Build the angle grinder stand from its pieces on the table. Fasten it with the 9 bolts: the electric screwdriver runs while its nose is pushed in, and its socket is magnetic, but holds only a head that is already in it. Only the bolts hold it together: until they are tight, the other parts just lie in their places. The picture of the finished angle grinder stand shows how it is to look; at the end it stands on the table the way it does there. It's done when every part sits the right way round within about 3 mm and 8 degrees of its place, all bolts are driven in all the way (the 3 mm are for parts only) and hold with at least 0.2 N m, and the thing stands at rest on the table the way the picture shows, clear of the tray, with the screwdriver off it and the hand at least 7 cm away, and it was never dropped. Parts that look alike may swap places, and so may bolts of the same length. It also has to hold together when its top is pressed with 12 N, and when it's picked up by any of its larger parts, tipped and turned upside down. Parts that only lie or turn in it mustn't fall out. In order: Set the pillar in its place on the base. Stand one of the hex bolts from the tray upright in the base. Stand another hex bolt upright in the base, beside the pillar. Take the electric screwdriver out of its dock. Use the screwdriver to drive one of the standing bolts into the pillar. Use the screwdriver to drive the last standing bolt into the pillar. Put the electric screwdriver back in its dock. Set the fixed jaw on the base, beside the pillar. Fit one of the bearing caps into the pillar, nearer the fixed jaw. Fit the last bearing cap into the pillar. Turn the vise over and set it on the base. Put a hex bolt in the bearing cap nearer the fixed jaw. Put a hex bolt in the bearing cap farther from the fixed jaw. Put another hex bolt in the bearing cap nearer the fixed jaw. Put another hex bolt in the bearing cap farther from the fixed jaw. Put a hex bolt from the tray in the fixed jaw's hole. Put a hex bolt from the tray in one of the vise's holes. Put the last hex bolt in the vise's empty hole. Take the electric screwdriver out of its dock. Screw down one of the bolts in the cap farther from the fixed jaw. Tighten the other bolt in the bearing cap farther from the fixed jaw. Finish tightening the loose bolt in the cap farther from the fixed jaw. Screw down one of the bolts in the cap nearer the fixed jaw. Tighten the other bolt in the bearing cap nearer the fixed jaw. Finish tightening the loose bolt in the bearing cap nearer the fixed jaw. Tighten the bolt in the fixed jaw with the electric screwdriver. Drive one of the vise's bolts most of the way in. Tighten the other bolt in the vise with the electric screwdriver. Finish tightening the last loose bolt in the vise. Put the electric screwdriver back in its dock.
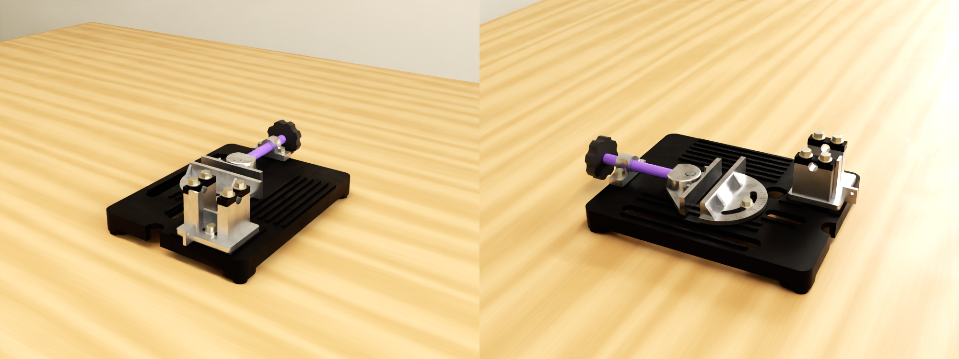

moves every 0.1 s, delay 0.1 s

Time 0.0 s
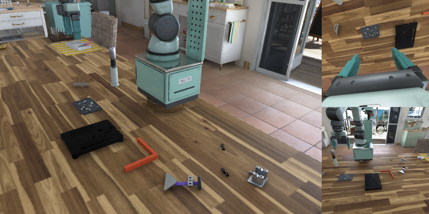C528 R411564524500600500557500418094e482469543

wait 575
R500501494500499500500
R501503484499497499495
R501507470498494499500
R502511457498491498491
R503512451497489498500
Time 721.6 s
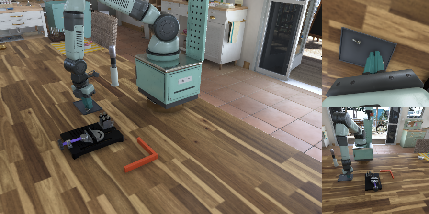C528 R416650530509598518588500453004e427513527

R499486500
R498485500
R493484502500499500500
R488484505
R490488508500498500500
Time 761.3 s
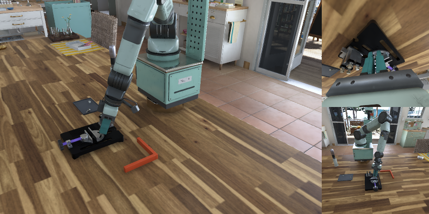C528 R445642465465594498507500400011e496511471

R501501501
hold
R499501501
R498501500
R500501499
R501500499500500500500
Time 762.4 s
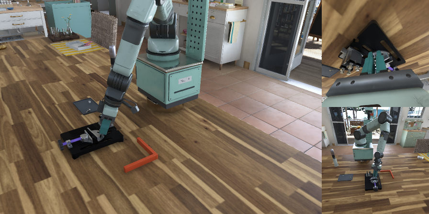C528 R445643465466594499507501400011e495512471

R500501500
hold
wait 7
R500501500
R499502500
R499503500
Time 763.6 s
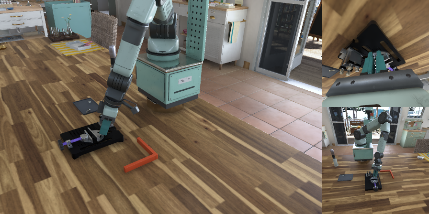C528 R445643465466594498507501400011e495512470

R500504500
R500503500
R500502500
hold
R500500500
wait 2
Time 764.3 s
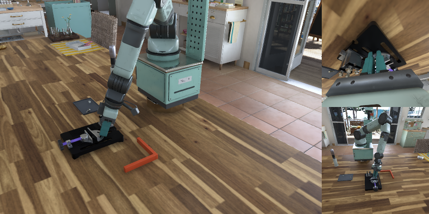C528 R445644465466594498507501400011e495513470

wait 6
R500501500500500500514
R500501500500500500505
hold
hold
hold
hold
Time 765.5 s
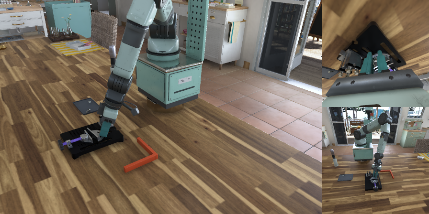C528 R445645465466594498507501400016e495513470

hold
hold
hold
hold
hold
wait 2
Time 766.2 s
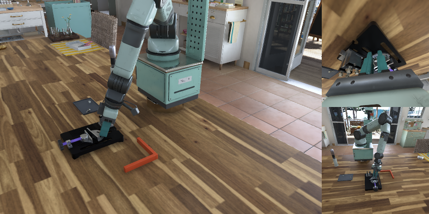C528 R445644465466594498507501400016e495513470

hold
hold
hold
hold
hold
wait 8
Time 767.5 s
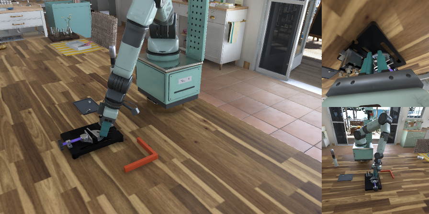C528 R445644465466594498507501400016e495513470

hold
hold
hold
hold
hold
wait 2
